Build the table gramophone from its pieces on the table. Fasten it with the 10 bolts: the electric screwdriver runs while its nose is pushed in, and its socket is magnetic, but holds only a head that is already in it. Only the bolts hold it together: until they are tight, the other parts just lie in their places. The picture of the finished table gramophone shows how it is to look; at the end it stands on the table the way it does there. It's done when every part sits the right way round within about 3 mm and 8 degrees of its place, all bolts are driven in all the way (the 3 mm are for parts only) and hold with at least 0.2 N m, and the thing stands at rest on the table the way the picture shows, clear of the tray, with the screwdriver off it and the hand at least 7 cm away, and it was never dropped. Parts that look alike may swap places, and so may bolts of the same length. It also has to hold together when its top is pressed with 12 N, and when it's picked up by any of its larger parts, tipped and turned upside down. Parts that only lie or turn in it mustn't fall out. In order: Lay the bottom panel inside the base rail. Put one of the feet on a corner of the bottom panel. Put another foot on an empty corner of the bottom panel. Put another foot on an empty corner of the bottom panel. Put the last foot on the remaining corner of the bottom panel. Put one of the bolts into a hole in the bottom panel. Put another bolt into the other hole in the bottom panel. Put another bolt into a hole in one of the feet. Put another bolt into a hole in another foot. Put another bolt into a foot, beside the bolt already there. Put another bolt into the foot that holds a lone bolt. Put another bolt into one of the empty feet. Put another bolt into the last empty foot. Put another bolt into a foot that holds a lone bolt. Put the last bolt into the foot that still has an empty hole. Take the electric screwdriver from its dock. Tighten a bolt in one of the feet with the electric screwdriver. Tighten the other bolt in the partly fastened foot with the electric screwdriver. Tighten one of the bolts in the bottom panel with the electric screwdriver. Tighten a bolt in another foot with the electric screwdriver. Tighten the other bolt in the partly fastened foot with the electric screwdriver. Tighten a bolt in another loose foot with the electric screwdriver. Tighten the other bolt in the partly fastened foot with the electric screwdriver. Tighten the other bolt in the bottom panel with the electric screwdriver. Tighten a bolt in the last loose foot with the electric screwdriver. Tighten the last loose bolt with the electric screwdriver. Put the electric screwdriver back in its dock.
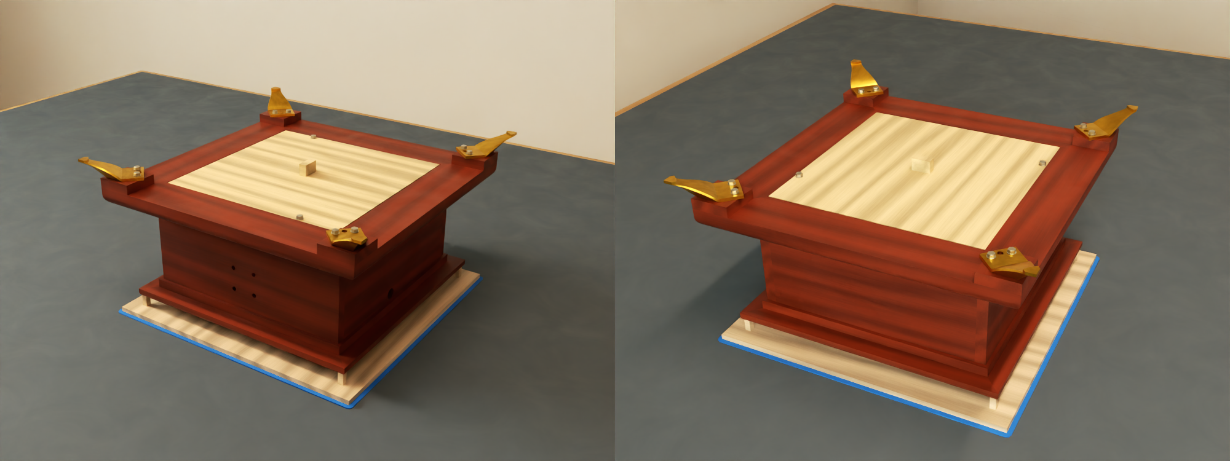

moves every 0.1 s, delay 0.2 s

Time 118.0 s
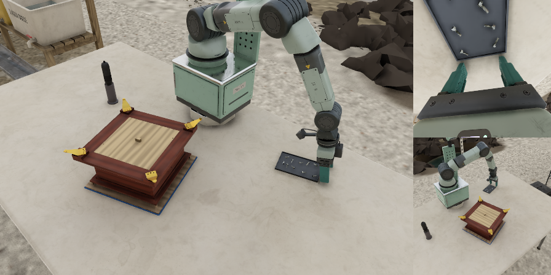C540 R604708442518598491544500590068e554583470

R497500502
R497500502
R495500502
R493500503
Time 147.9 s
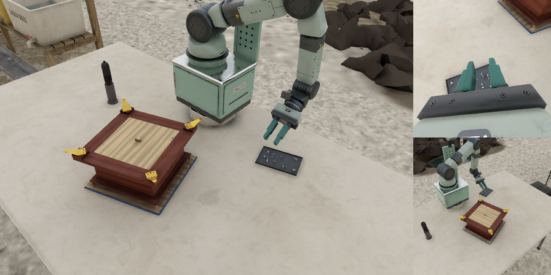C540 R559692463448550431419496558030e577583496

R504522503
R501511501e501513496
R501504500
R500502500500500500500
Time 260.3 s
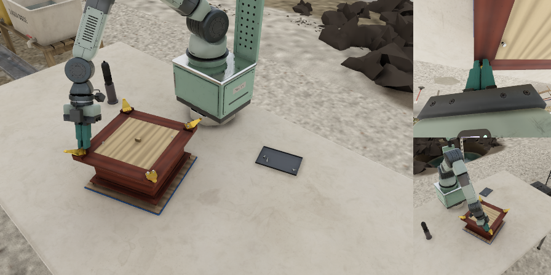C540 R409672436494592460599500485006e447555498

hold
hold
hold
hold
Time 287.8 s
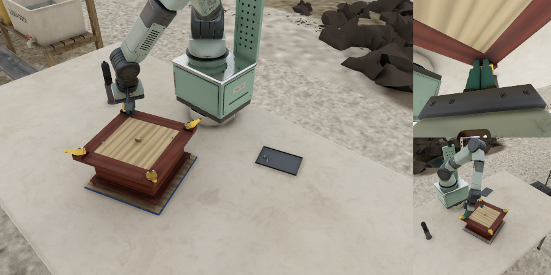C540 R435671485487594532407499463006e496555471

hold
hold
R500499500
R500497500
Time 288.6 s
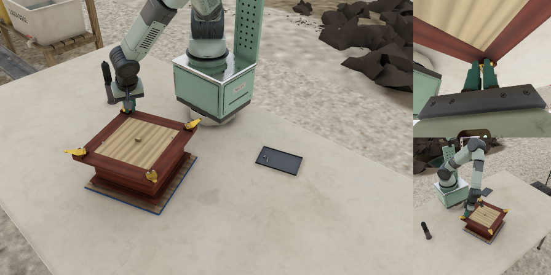C540 R435669485487594532407500463011e497553472

R538490507505478488500
R542493506505476487500
R545495505505476487500
R547497504505477487500
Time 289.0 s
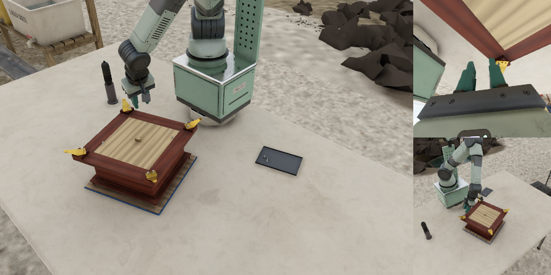C540 R450665487492593535423517438030e503545480

R547499502504478486500
R547501501503478486500
R548501500503479486500
R548500498503479486500
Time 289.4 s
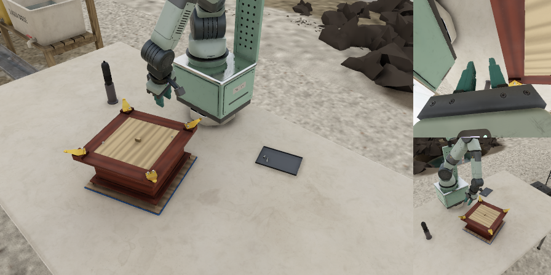C540 R473664488498592540458535416030e509540487

R547502496502480487500
R548505496502480486500
R548506494501480486500
R547507492501480486500
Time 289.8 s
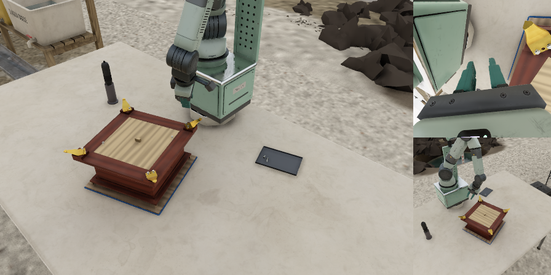C540 R491665487503590543489543410030e513539489

R547508492501480485500
R546510491500480485500
R544511490500481485500
R544513488500481485500
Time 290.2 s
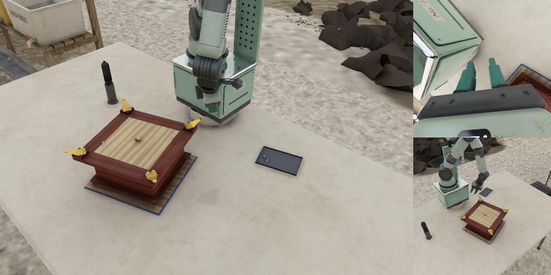C540 R512669484508589546526542413030e516541487

R543515486499481485500
R543517485499481485500
R540520485499482485500
R539523485499481485500
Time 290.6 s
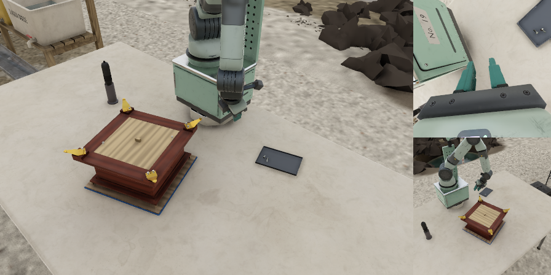C540 R531675479513586549559533426030e520548479

R537526484498481484500
R534527484498482484500
R530532484498483485500
R526536484497483485500
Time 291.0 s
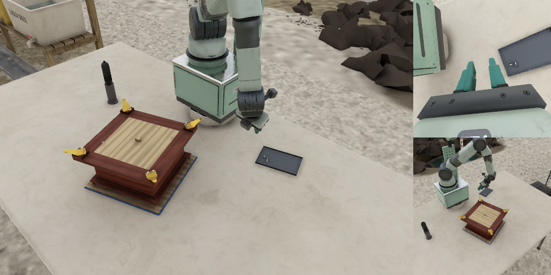C540 R547686473518584552583515446030e522561468

R519536488498488489500
R510532492499495495500
R504522496499499498500
R502511499
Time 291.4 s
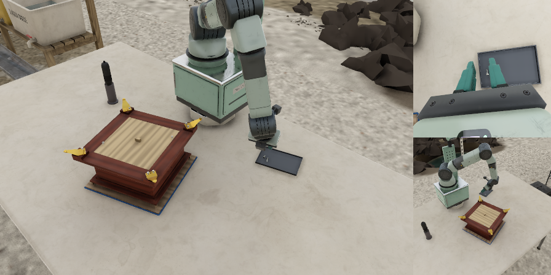C540 R555700468521582554593501462030e523577459

R501504500
hold
hold
hold
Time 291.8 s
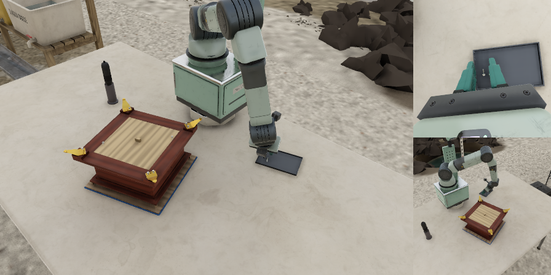C540 R556703467522582553592500462030e523579458

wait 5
R499500500500499500480
hold
R499500500500500500500
R500501500
R500502500
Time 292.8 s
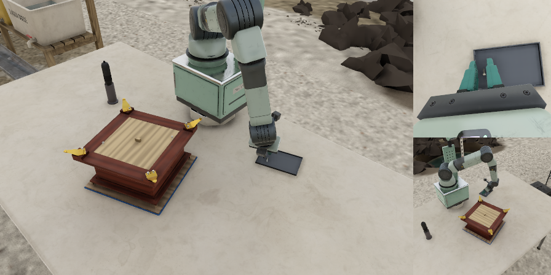C540 R556703467522582553593500463010e523579458

R500504500
R500505500
R500505500
R500504500
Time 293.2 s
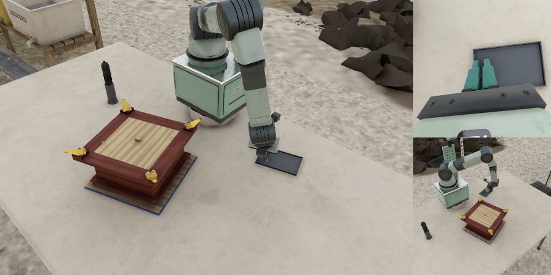C540 R556705467522582553593500462010e523581457

R500504500
R500503499
R501502499
R500502500
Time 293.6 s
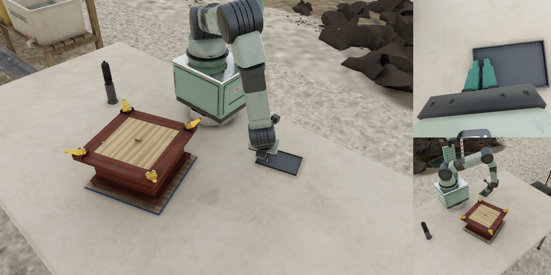C540 R556707467522582553593500462010e523582457

R500503500
R500503500
R500500500
hold
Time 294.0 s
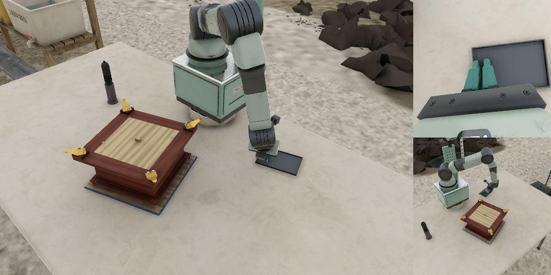C540 R556707467522582553593500462010e523583457

hold
hold
hold
hold
hold
R500501500
R500501500500500500490
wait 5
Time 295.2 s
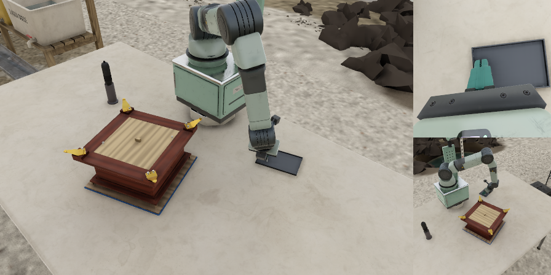C540 R556707467522582553593500462001e523583457

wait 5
R500500500
R500498501
R502495502
R505492504
R508495507
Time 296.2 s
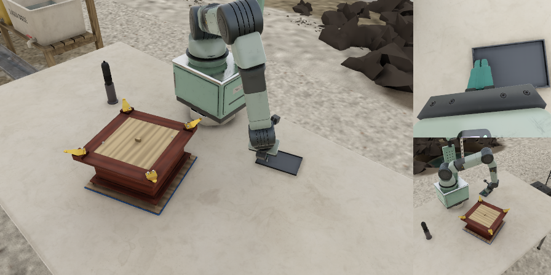C540 R556706468522582553593500462001e523582457

R510501509
R508505508
R504506504
hold
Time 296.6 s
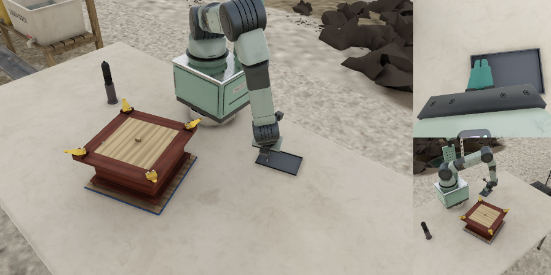C540 R560706471521582553593500462001e526581458

hold
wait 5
R500500500500500500514
R500500500500500500508
hold
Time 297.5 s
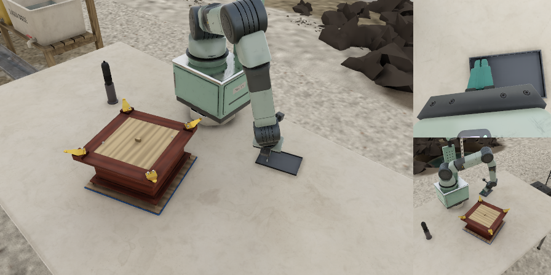C540 R560707471522582553593500462001e526582457

hold
hold
R500499500
R500496499501500500500
R499493499503500500500
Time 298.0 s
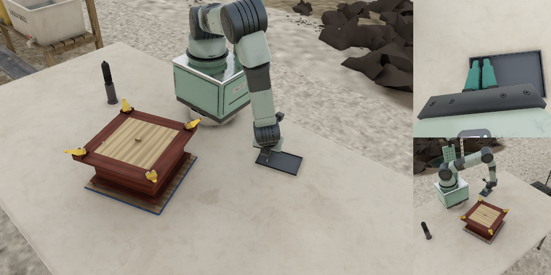C540 R560707471522582553593500462009e526582457

R499492499509500498500
R498492497520500494500
R497492494527500490500
R497493494525500488500
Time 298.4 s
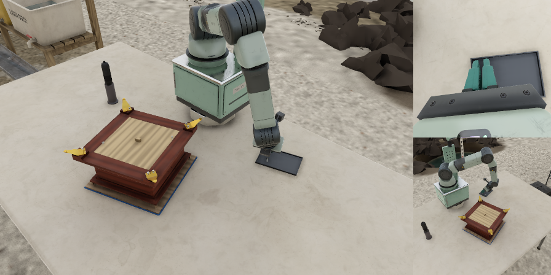C540 R559703470524572565593502463009e523586455

R499496496519500489521
R500501498511501494500
R501504500
hold
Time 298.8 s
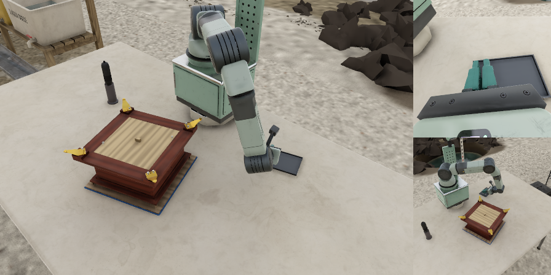C540 R559702468533547582593500463019e516602450

hold
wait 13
R500500500500499500480
R500500500500497500500
R500501500500497500500
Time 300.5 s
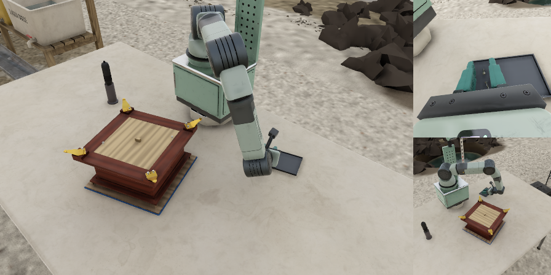C540 R559702468533547582593500462030e516603450

R500502500
R500503501
R501504501
R501505500
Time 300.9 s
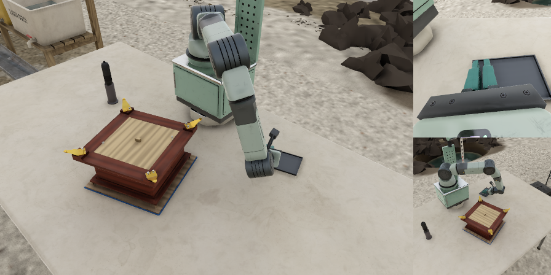C540 R559703469531547583594500465010e517604450

R500505500
R500505500
R500504500
R500502500
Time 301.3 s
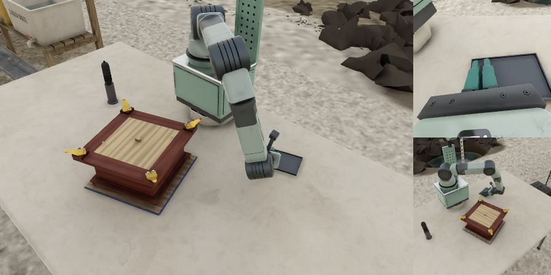C540 R559705469531547583594500465010e517606450

R500502500
R500502500
R500500500
hold
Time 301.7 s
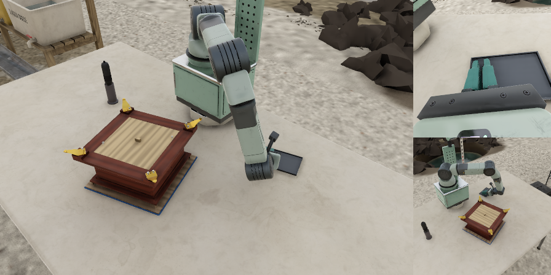C540 R559706469531547583594500465010e517606450

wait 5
R500501500
R500502500500500500490
hold
hold
hold
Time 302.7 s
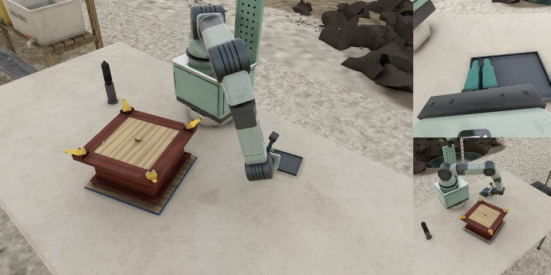C540 R559706469531547583594500465007e517606450

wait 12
R499501501
R499499501
R499493500
R499484500
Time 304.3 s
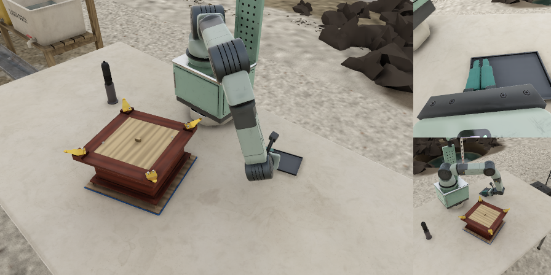C540 R559706469531547583594500465006e517606450

R492472499499501504500
R484462497498503508500
R474460494497505513500
R467465492497506516500
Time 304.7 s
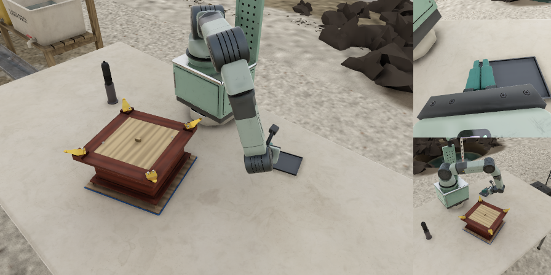C540 R555695468530550581593505463006e515593452

R461470490497506517500
R455473488496506517500
R454477487496507516500
R455481488496508516500
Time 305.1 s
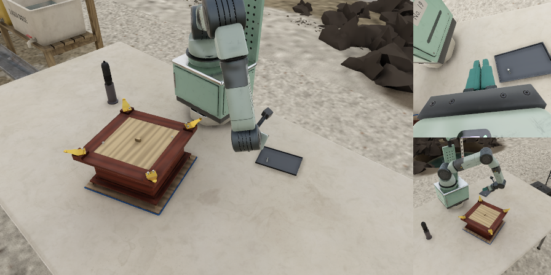C540 R539681464523562575585524453006e512574458

R453483488495508516500
R451484487495508516500
R449486486495509516500
R449488487494509515500
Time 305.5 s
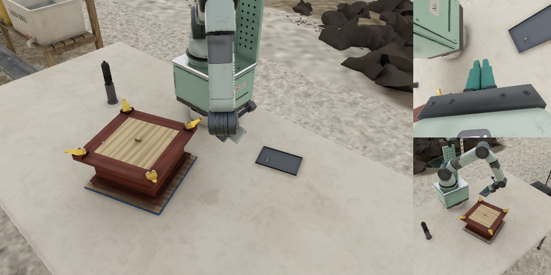C540 R518673458517572568571539441006e508563464

R449490487494509514500
R451492488494509514500
R450493487494510515500
R451494486493510514500
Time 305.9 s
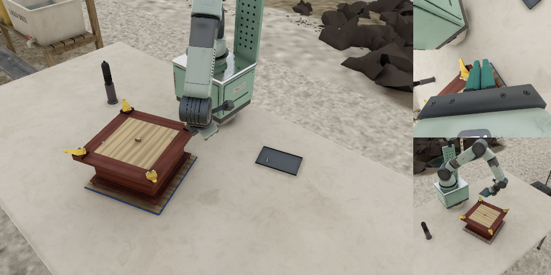C540 R494668452508581558549547427006e504558468

R450495486493510513500
R451495487493510513500
R450496487492511513500
R449497487491511513500
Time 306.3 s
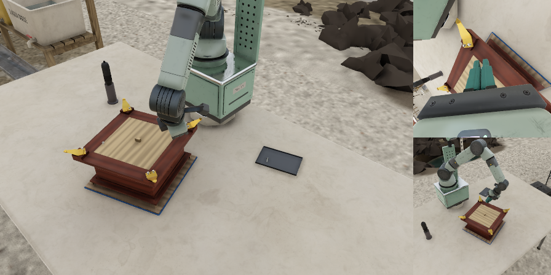C540 R475666446501587550530547417006e499557469

R449499487491511513500
R449499487491512512500
R450500486491512512500
R450501486490513512500
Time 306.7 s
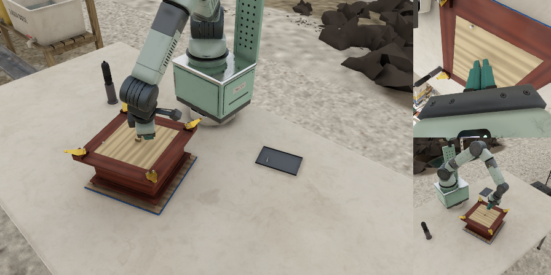C540 R452665441493592538506539408006e494558468

R448501486489513512500
R449501486488513511500
R451502486487514511500
R453503487487515511500
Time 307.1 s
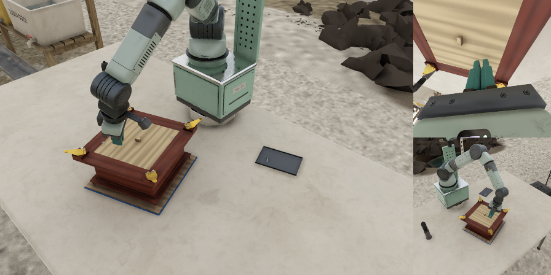C540 R430665434483595526482523404006e487562467

R461504489488514510500
R472506491490510507500
R484505495494505504500
R495505498
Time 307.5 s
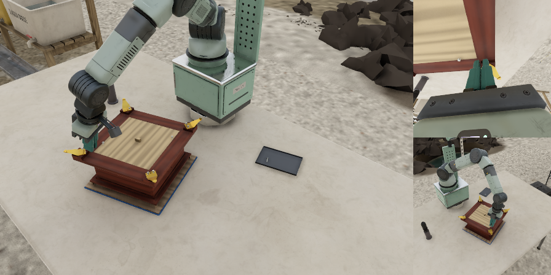C540 R413667429474595514462503408006e481566465

hold
R501501500
hold
hold
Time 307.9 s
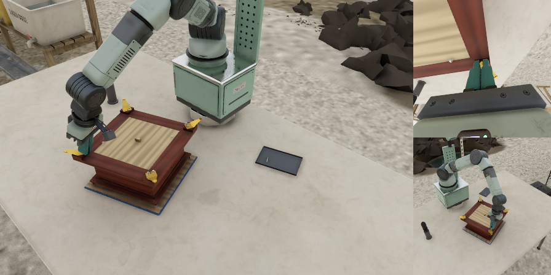C540 R412668429473595512461501408006e481567465

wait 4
R499501500
R499503501
R499504501
R500504500
R500503500
R500503500
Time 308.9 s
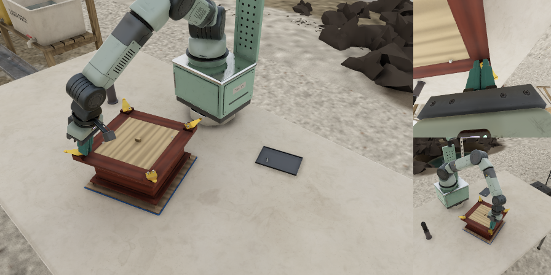C540 R412670429473595512461501408006e480568464

R500503500
R500504500
R501505500
hold
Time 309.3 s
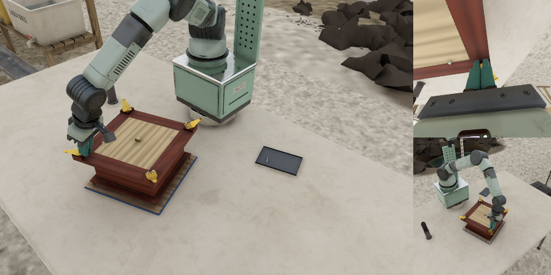C540 R412670429472595512461501408006e481568464

hold
hold
hold
R501504500
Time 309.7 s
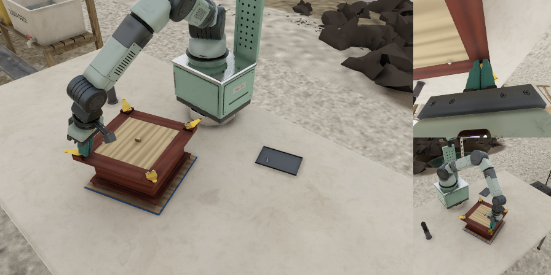C540 R412670429472595512460500408006e481568464

R501502500
R501500501
R501499501
R500499500499501500500
R499500500
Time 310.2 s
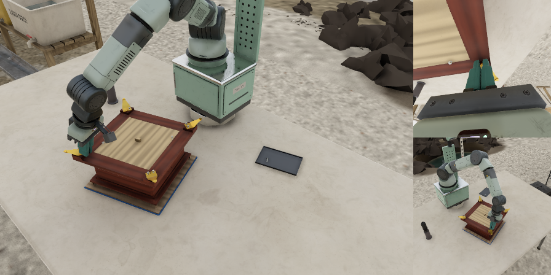C540 R412670429473595512461501408006e481568464

R499501500500500500500
hold
R501501499
hold
